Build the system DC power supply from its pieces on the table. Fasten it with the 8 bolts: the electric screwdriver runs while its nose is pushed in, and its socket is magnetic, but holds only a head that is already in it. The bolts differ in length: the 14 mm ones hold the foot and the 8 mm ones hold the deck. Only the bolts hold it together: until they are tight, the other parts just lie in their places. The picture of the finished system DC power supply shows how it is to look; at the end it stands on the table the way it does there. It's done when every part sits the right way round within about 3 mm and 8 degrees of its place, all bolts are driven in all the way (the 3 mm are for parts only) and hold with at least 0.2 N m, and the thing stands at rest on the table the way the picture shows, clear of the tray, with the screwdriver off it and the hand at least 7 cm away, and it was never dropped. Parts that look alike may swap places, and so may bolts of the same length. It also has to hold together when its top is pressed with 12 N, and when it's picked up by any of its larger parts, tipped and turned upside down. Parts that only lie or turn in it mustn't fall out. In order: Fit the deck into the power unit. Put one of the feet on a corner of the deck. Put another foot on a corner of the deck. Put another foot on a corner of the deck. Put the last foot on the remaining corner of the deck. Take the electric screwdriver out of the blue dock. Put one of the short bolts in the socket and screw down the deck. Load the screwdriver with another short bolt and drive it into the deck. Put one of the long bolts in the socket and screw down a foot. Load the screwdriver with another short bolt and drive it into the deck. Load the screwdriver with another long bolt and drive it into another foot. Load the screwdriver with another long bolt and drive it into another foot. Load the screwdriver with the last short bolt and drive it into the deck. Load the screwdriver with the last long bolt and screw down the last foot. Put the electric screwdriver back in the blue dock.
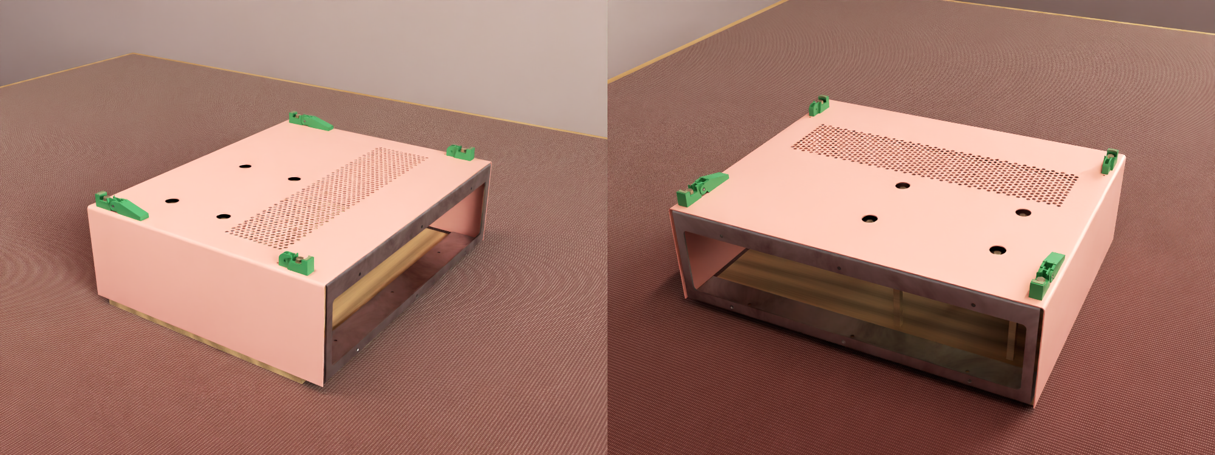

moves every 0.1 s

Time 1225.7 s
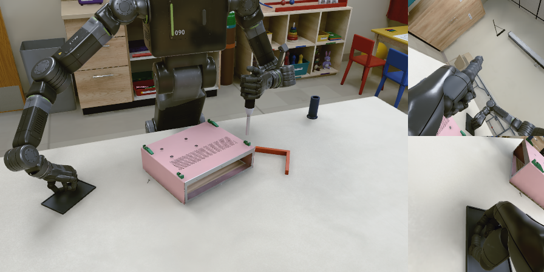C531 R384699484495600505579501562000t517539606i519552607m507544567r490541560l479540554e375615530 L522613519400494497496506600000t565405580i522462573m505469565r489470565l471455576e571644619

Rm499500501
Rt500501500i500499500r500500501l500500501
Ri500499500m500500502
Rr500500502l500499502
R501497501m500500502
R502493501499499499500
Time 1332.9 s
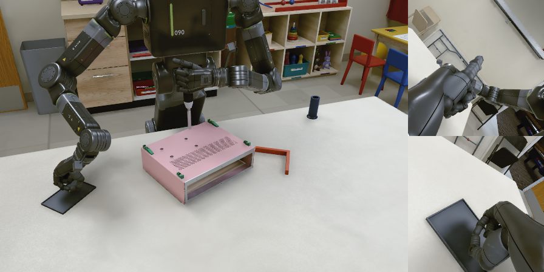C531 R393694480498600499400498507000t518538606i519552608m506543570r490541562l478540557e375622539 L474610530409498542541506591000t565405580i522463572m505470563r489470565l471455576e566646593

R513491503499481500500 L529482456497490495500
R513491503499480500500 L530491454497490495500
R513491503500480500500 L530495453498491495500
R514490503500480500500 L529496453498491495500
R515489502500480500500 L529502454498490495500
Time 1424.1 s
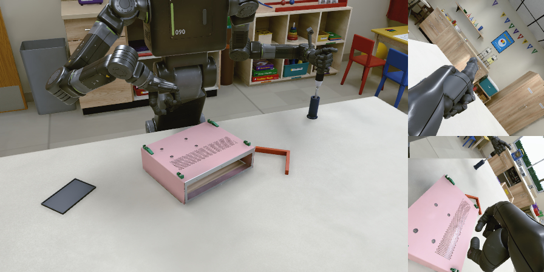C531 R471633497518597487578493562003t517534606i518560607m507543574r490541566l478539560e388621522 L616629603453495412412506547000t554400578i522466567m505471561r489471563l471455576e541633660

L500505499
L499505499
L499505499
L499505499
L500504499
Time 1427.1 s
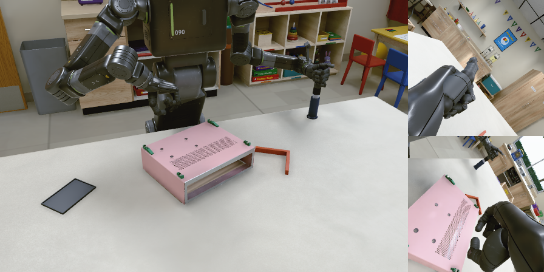C531 R471633497519597487578493562003t517534606i518560607m507543574r490541566l478539560e388621522 L616645603453496412412506546000t554400578i522466567m505471561r489471563l471455576e542636655

hold
L500499499
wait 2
L501499499500500500500i500499498m500498497r500498498
Lt503501501i499494512m500493515r500493513l500498503
Lt506502501i500475531m500476538r499474534l499486511
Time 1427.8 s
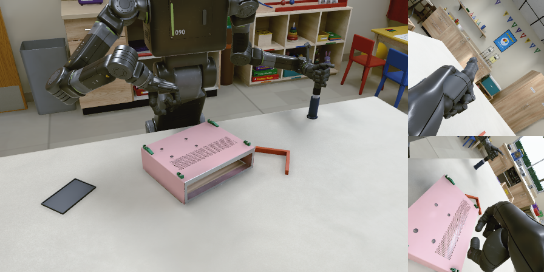C531 R471633497519597487578493562003t517534606i518560607m507543574r490541566l478539560e388621522 L616645603454495412411506546000t554400578i522465569m505471563r489471565l471455577e542637655

Lt507503502i501458535m500450547r498458537l498480512
Lt507503501i502462524m500451534r498456529l498482510
L499500499t506502501i501475509m500467513r499475511l498491505
Li500490502m500486503r499489504l498494502
Lr499496501l499497501
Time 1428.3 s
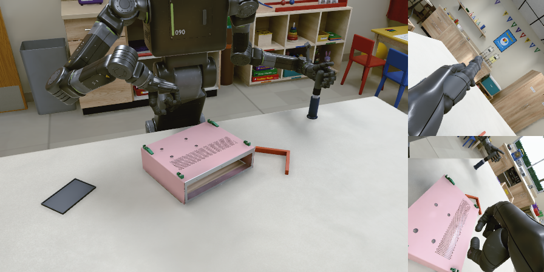C531 R471633497519597487578493562003t517534606i518560607m507543574r490541566l478539560e388621522 L616645603453495412412506546000t565404580i523421605m505418610r487424605l469434591e542637655

hold
hold
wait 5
L501499499
L507499503
L514500507
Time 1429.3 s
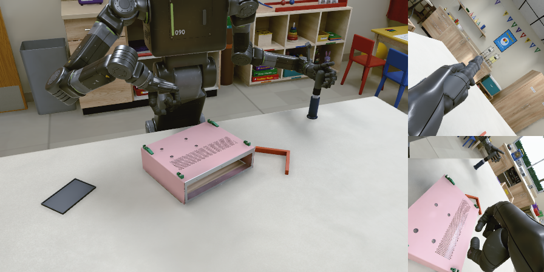C531 R471633497519597487578493562003t517534606i518560607m507543574r490541566l478539560e388621522 L618645604453495412412506546000t565404580i523420605m505416611r486421606l468432591e543636655

L522500510
L527500514
L529500523
L529501532
L528501540
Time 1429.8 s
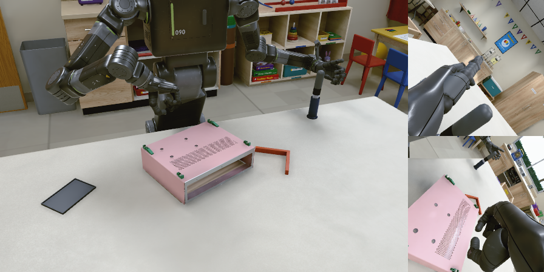C531 R471633497519597487578493562003t517534606i518560607m507543574r490541566l478539560e388621522 L632646616454495412411506546000t565404580i523420605m505416611r486421606l468432591e558633656

L527497543
L524484538
L521472530
L514470518
L509475511
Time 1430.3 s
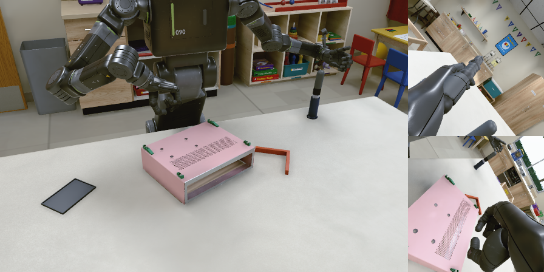C531 R471633498519597487578493562003t517534606i518560607m507543574r490541566l478539560e388621522 L643637632454495412411506546000t565404580i523420605m505416611r486421606l468432591e575621658

L504486504
hold
hold
hold
hold
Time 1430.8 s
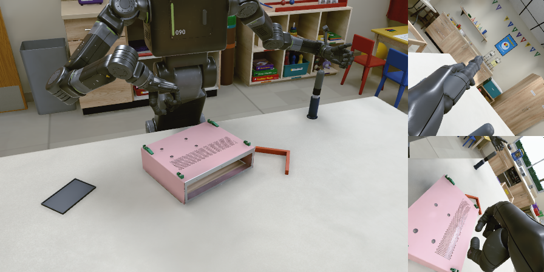C531 R471633497518597487578493562003t517534606i518560607m507543574r490541566l478539560e388621522 L643635633453495412412506546000t565404580i523420605m505416611r486421606l468432591e577619659

hold
hold
hold
hold
hold
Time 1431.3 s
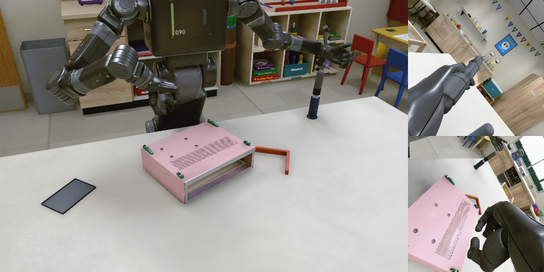C531 R471633497518597487578493562003t517534606i518560607m507543574r490541566l478539560e388621522 L643635633453495412412506546000t565404580i523420605m505416611r486421606l468432591e577619659

done
